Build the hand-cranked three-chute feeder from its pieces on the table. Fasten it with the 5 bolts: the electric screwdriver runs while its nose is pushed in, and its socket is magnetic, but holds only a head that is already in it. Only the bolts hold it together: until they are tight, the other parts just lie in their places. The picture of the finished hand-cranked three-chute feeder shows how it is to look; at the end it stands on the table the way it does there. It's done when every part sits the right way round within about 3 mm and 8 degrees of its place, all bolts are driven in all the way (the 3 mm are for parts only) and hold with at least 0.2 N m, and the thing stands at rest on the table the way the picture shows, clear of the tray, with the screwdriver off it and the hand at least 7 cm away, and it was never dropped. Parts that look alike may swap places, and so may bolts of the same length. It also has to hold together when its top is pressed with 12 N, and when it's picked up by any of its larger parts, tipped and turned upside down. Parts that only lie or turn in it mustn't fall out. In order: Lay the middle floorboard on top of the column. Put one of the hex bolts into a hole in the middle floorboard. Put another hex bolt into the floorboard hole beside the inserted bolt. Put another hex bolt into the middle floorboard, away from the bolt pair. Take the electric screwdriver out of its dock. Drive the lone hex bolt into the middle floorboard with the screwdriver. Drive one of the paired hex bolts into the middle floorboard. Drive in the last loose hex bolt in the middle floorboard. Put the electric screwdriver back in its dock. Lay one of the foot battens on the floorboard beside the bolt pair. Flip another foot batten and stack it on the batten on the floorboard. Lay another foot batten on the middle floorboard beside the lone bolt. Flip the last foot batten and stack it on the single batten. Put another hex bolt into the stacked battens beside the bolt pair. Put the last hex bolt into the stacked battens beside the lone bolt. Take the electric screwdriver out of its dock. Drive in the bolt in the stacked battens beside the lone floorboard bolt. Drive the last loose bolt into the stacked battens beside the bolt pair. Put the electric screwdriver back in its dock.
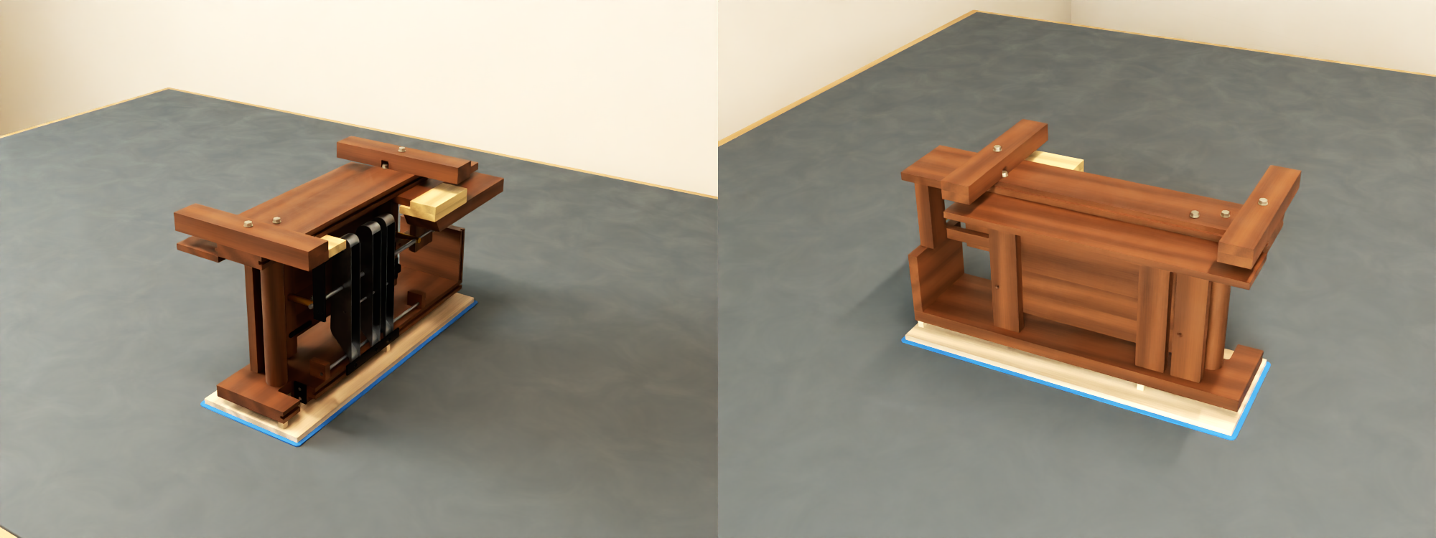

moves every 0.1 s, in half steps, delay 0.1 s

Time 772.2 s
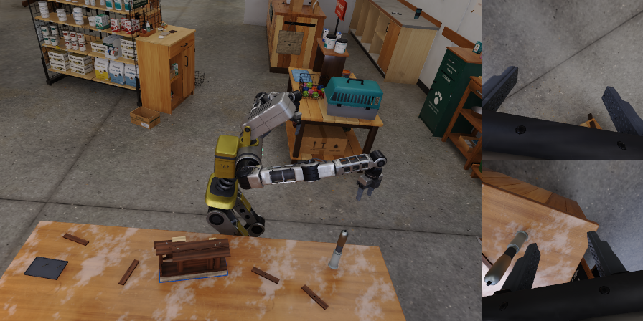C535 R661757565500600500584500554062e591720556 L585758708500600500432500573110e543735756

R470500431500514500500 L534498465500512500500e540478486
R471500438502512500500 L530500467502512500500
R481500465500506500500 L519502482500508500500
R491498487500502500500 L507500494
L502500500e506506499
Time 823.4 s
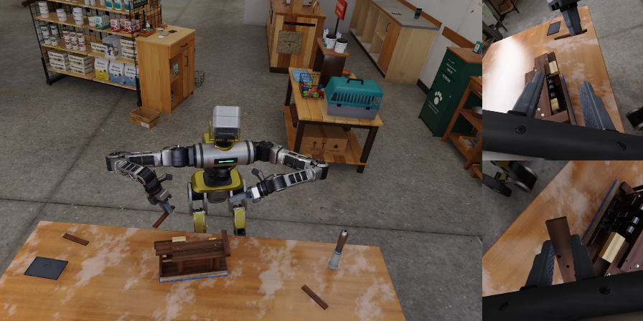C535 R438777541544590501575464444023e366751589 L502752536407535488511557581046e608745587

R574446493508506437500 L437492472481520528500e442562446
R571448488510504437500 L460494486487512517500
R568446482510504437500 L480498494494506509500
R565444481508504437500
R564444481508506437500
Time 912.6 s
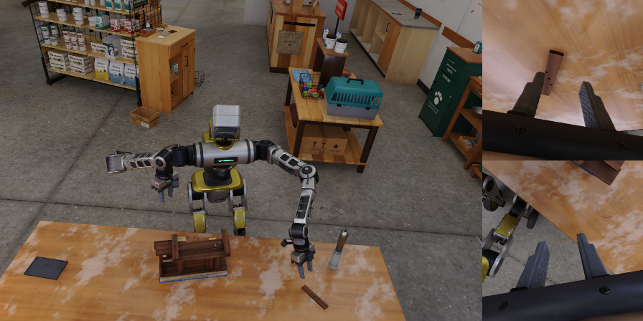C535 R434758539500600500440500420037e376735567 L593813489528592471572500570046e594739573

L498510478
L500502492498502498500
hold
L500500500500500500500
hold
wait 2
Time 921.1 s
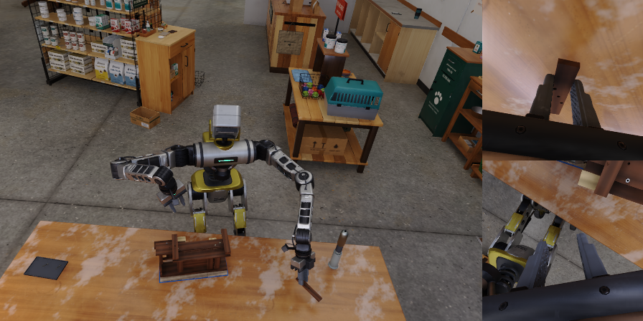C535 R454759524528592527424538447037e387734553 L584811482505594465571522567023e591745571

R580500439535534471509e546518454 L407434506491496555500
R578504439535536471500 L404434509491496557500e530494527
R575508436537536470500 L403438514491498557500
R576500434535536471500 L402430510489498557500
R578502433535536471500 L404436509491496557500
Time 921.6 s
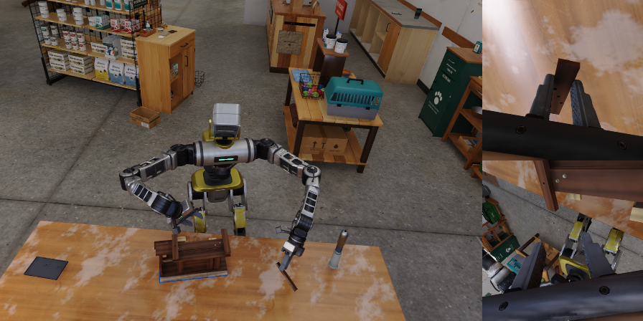C535 R473760509558571540427567486046e397737543 L561795484464583458551556566023e598743576

R578500431535536471500 L407430506491496557500
R576504430535536471500 L410428508489496557500
R576504430535536471500 L410426508489496557500
R571502428535534472500 L411426506491496557500
R562498434532532475500 L411428504491498555500e495532497
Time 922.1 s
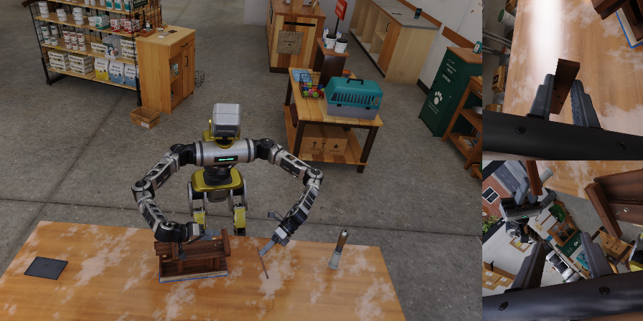C535 R494760490585539535450581532046e411746535 L536776486430550449512578561023e602749581

R552496445526528478500 L413430505491498555500
R537496462517518484500 L425438505491496549500
R522494477508510490500 L442446506492496540500
R508498490 L460464506494498530500
L478480502497500517500
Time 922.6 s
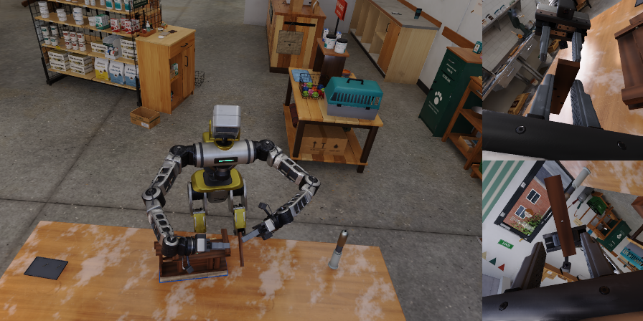C535 R504760479595520524470579554046e422753532 L516759488417512445474580555023e599759579

R500500500500502500500 L492490502
L496496501
hold
hold
hold
R500500500
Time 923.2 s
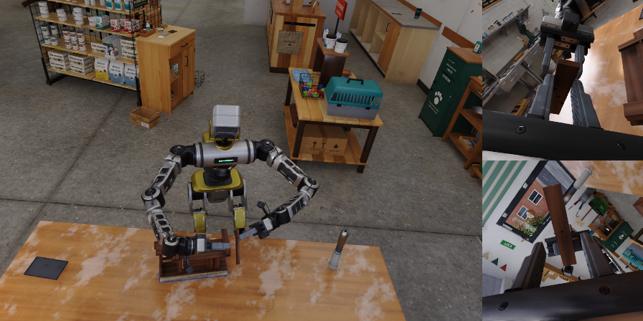C535 R504760479595520523470579554046e422753532 L514757488417508445471579554023e598762578

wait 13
R502500500
R508502500
R519504502
R531508504502500500500
R540510506504500497500e518500496
R536510507
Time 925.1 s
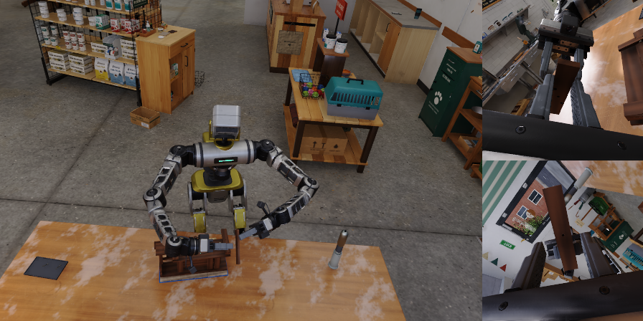C535 R509761480595519524470578555046e425753531 L514757488417508445471579554023e598762578

R524506507
R515502505
R509504502
R504502501
hold
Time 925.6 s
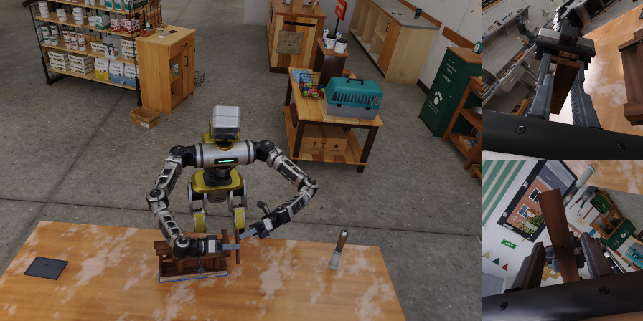C535 R514762481595519524471578555046e427754531 L514757488417508445471579554023e598762578

hold
R500500500500500500460
R500500500500500500460
R500500500500500500463
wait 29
L500500500498500500518
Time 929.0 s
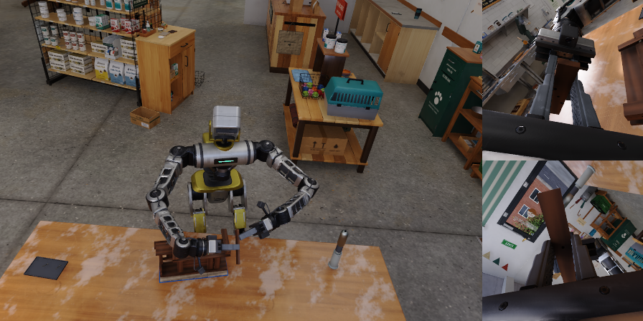C535 R514762481595519523471578556023e427754531 L514757488417508445471579555023e598762578

hold
hold
hold
L502500502
L509500506
L521498514
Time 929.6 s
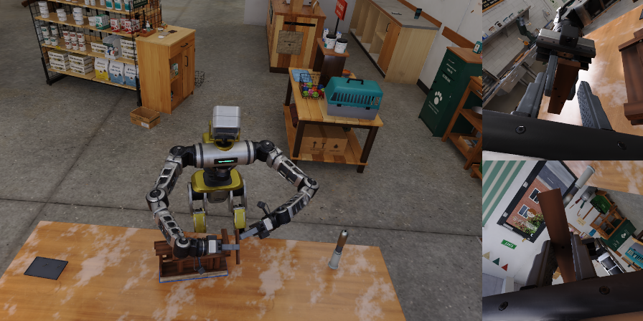C535 R514762481595519524471578555023e427754531 L514757488417507445471579554041e598763579

R500500500 L536498525502500500500
R496502501500500502500 L546498534504498499500
R485504507496498509500 L540498539509496494500
R472508512491494516500 L533500542516492489500
R450514516483488526500 L540502555527488480500
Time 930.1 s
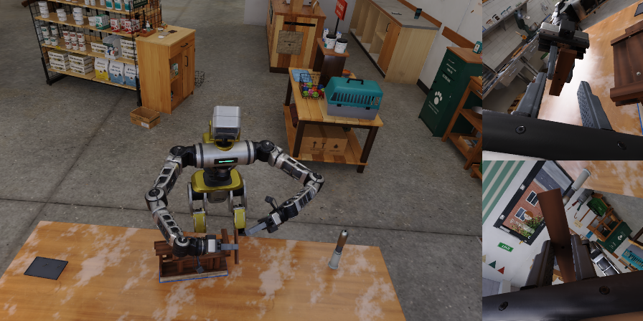C535 R512763482594523524467578553023e425753531 L524757496419512443472577557041e606760587

R435522519477484537500 L551506571534486475500
R423526524474482544500 L560506586539482472500
R417528525473480546500 L564508593541480471500
R412526528471480547500 L565506591541480471500e516438580
R410522530471480549500 L565506589543482471500
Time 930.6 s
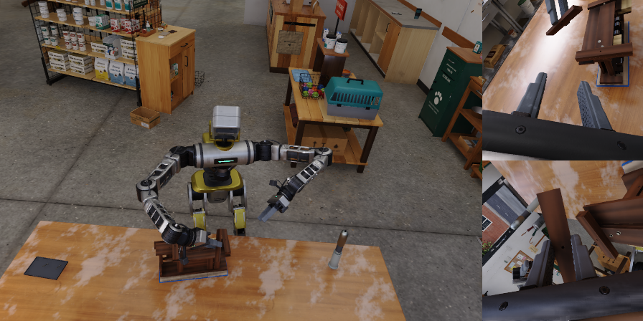C535 R493770488574561528433569529023e416744534 L539758517436549441477561576041e616735606

R408522529473480548500 L564502587543482471500
R409522524473480548500 L564500587543482471500
R411518524473480546500 L564502593543482469500
R413514524473480546500 L565502597543482469500e501484536
R413514522473480546500 L565500599543482469500
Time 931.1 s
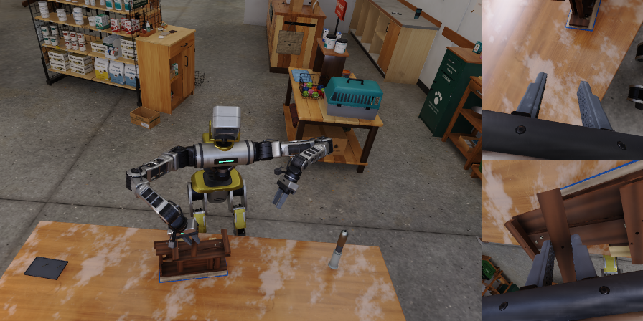C535 R468775495535592517407536499023e404734540 L557759542463583458475535590041e618728622

R416514517474482544500 L566498597543482471500
R431514512479484537500 L568498596543482471500
R449516508485488527500 L566496593543482471500
R470524504491494516500e490496510 L557496578538486474500
R486534503497498507500 L545496562531488480500e498492509
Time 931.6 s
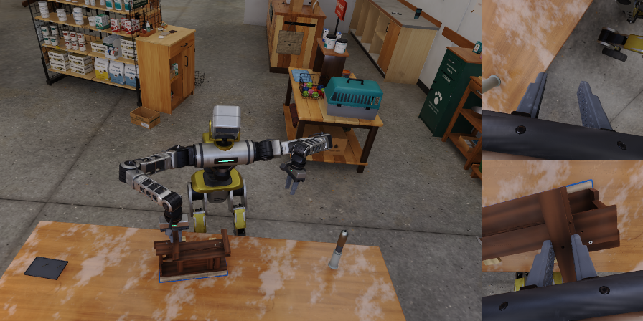C535 R450779499502600501402502481023e396730546 L575758567492599488464508593041e619727629

R498530500 L528496539520494486500
R502520500 L515496522511498492500
R502510500
L502498502502500500500
hold
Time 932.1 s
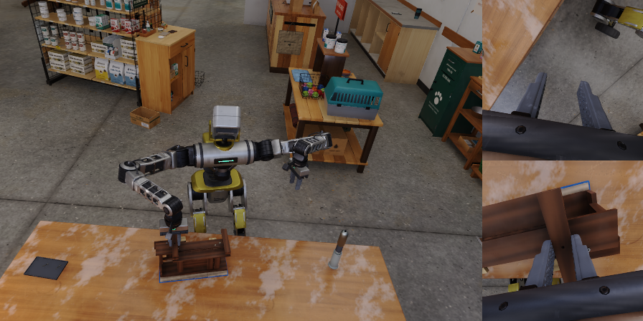C535 R449785499500600500402500481023e395730547 L580758575501600500460500592041e618727631

R500500500
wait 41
R500504500
R500506500
R498510502
R498510502498500500500
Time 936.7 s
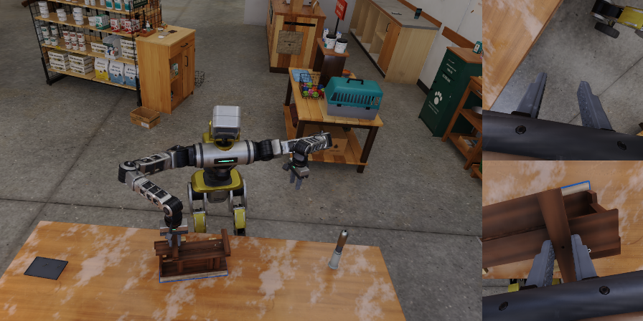C535 R449786499500600500402500481023e395731547 L580758575501600500460500592041e618726630

R500508502
R500506502
R500504500
R500504500
R502506500
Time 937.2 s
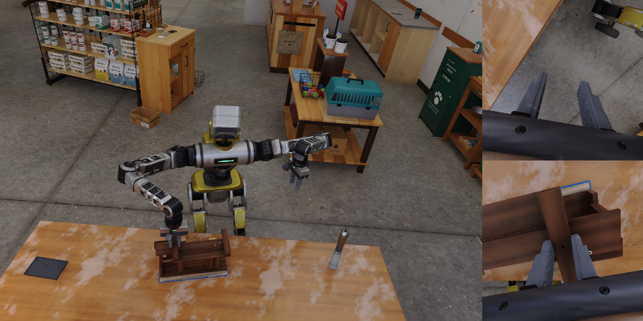C535 R449787499500600499402500481023e394731547 L580758575501600500460500592041e618726630

hold
R502508500
hold
hold
hold
hold
hold
hold
hold
R502508500
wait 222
R502508500500498500515
hold
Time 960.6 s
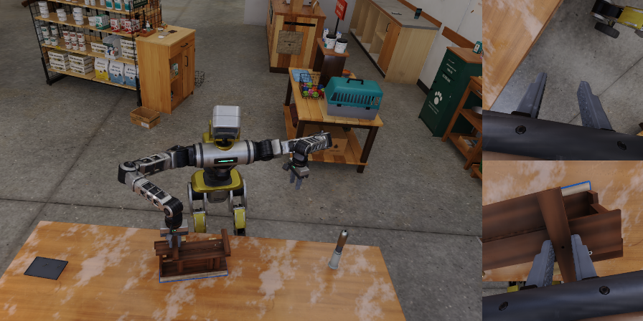C535 R449787499500600499402500481023e394731547 L580758575501600500460500592041e618726630

hold
hold
hold
R500488500
R500474500
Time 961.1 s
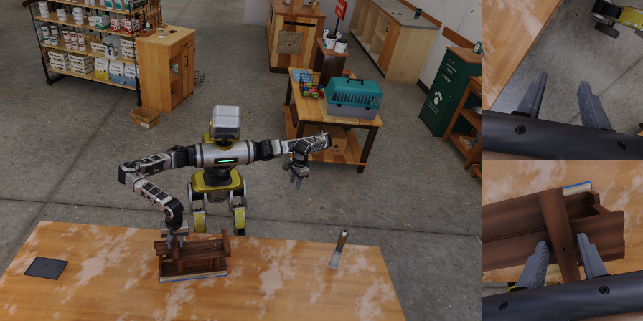C535 R450788499500600499402500480038e394732547 L580758575501600500460500592041e618726630

R498462500500502500500
R492460500
R471480500496504501500
R447506502492508502500
R425522501488512502500 L498500500
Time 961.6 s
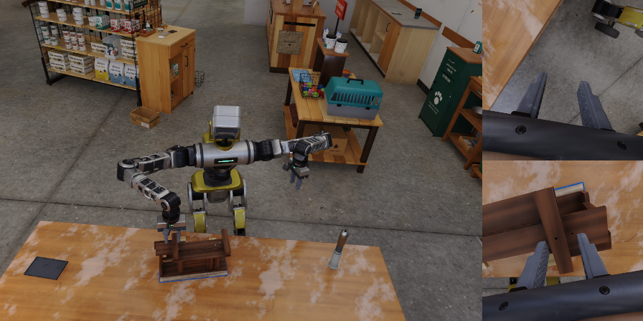C535 R445781499500600497402499483038e393730549 L580758575501600500460500592041e618726630

R410526498486516503500
R400530498486516503500
R396532499484516503500
R393530497484518503500
R391528496484518503500
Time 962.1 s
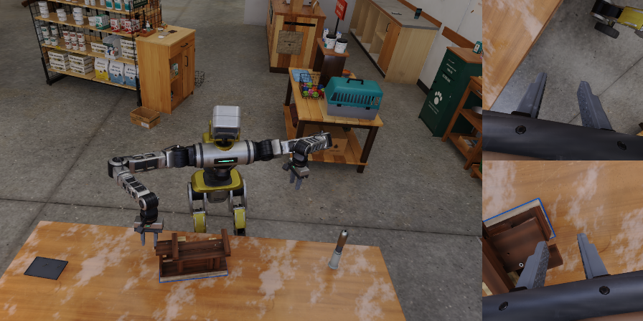C535 R420789499496599484400496497038e378738563 L580758575501600500460500592041e618726630

R393530495484518503500
R395532497484518503492
R395532497484516503500
R396530499484516503492
R396528501484518503500
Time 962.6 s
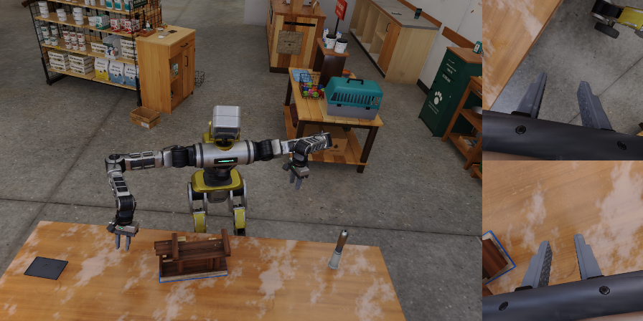C535 R391797498490595471401494514022e369746579 L580758575501600500460500592041e618726630

R396528503482518504500e488526549
R396528503483518506500
R396528501485518505500
R398528498484516503500e495514527
R400530498484516503500 Le500496502
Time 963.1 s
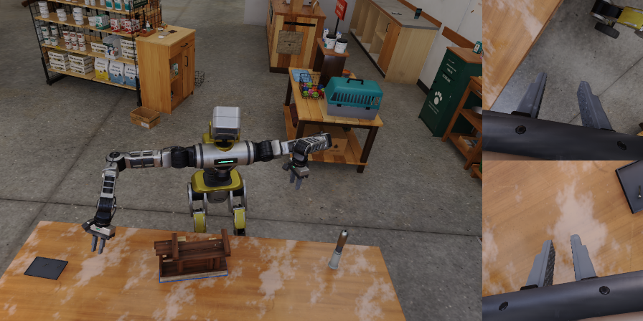C535 R362805498481590460405495531022e365751592 L580757575501600500460500592041e618727630

R399528496484518503500e499508515
R399526494482518504500
R397530496484516503500
R400528500484516503500
R414526499486514503500
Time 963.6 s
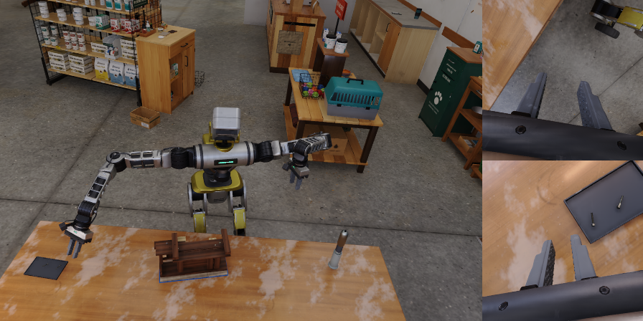C535 R335813497472582451411498546022e365753594 L580757575501600500460500592041e618727630

R434522497490510502500
R458530492494506501500e505488466
R475540489
R487536488
R494526491
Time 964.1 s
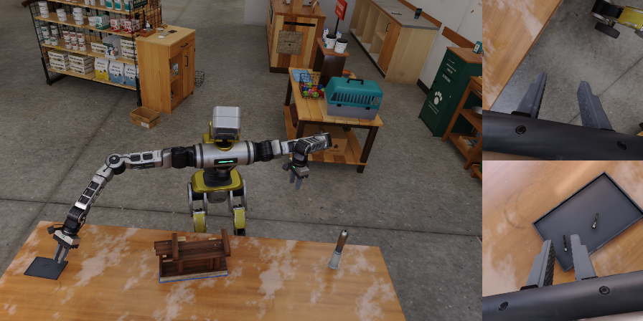C535 R321821496468579447415500552022e366751587 L580758575501600500460500592041e618727630

R499514496
hold
R500500500
hold
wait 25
R500500500500500500489
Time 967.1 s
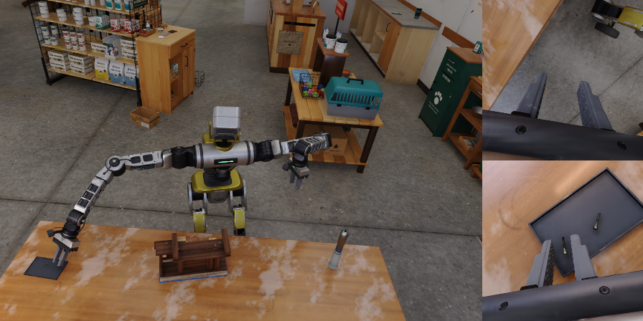C535 R321824495468579447415500552022e367751583 L580758575501600500460500592041e618727630

R500504500500502500500
R500510502
R502514502500502500500
R502514500
R502512500
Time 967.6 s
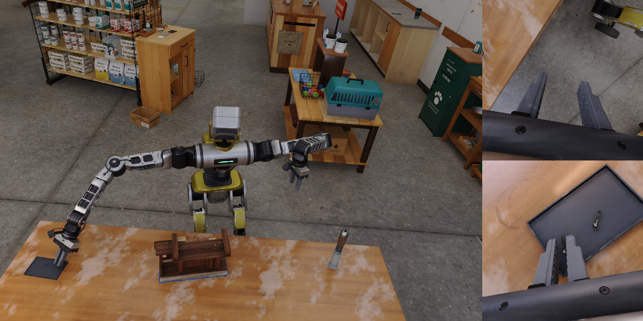C535 R321826495467579448415500553011e368751582 L580758575501600500460500592041e618727630

R500512500
R500510500
R500506500
R500506500
hold
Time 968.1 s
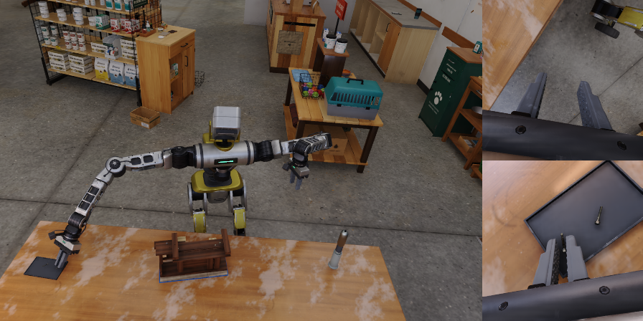C535 R321828495467579448415500553011e368751581 L580758575501600500460500592041e618727630

hold
hold
hold
hold
hold
hold
R500506500500500500489
hold
hold
R500506500502500500500
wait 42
R500496502
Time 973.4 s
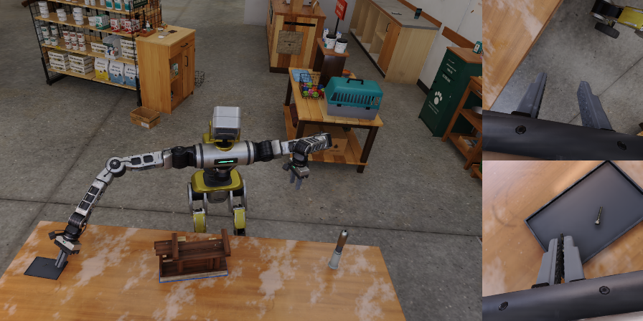C535 R321828495467578448415500553006e368751581 L580758575501600500460500592041e618727630

R503484505
R505466505500498500500
R507452505500496502500e492492530
R517452505504488507500
R529458504505478513500
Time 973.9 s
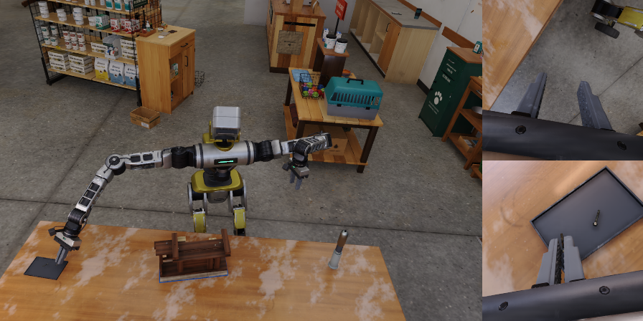C535 R322820496467579448414498551006e366750588 L580757575501600500460500592041e618726631

R541454502508464519500
R553444501511454524500
R562440502511450526500
R562442504512448528500
R560444504512448528500
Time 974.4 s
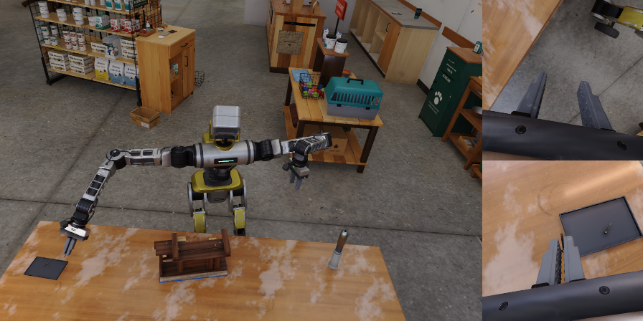C535 R336805497472577443404476515006e364751600 L580758575501600500460500592041e618726631

R558444505512448528500
R560444506514448528500
R562444506514448528500
R566446505511450526500
R569448508509452525500
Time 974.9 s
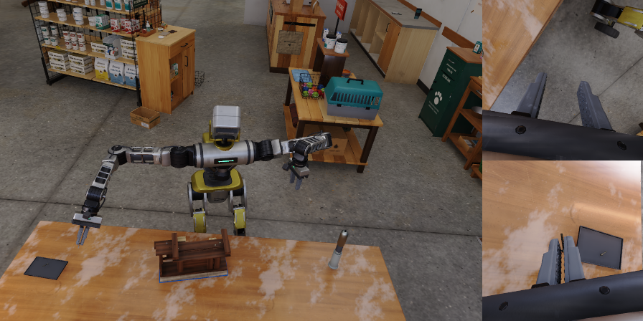C535 R351791499479577440416454470006e364750604 L580758575501600500460500592041e618726631

R582458510507458523500
R596470509505462524500
R601480506504466522500e500502490
R601486504502468520500
R603486504502470518500 L500500500
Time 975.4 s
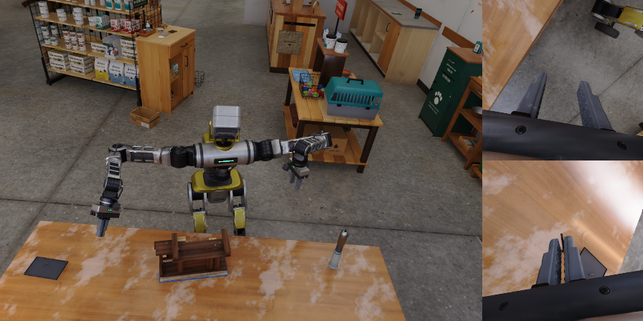C535 R376781501485577437449440438006e364750604 L580758575501600500460500592041e618727630

R607488507502470518500
R610488508502470520500
R610490508502470520500
R612492508502468518500
R614492508502468518500
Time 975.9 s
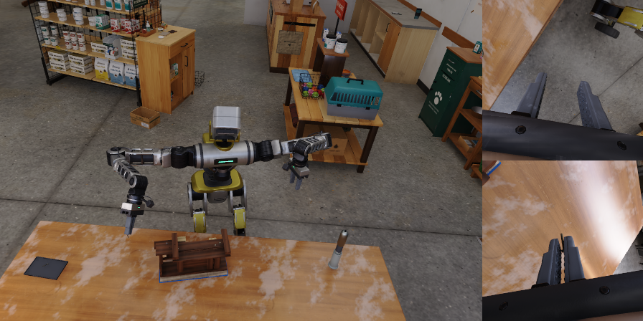C535 R406777503489575435481434427006e365748592 L580758575501600500460500592041e618727631

R614492508502470520500
R614490508502470520500e530488408
R610492510502468520500
R606492511500468518500e545482409
R606494511502470518500 Le500504498
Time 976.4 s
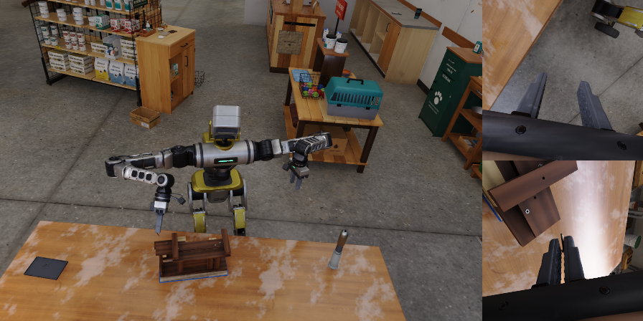C535 R433775505494574433511434426006e372746572 L580758575501600500460500592041e618726631

R608490509502470520500e569478407
R606488507500468522500
R602482508498466523500
R591496508499462525500
R576504505496458529500
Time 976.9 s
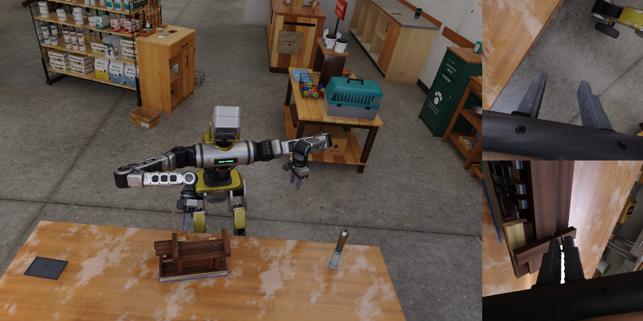C535 R465772508500574433549441436006e395739545 L580758575501600500460500592041e618727630

R566504503492454532500
R560502502493452534500
R560502502493452536500e547478478
R559502500491452536500
R560502502491452535500
